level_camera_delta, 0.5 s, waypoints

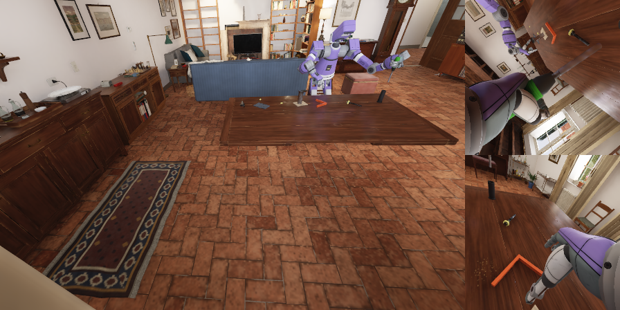R 803 625 1926, 15 98 11, 62 -1 -78, 72, tips 15 -13 123, 15 105 124, 6 44 74, -10 40 66. L 1437 466 1840, -23 14 -96, 96 -14 -24, 0, tips 16 -37 124, 18 -46 124, 6 -41 76, -10 -39 73. Base. Camera 1571, -3 59 81, 100 5 0

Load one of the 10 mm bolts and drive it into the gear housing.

R500499501500499500471t500519496i500478491m500500500r500500500 L500499500501500500500t506474489i505524486m500499496r500499493 B500500500
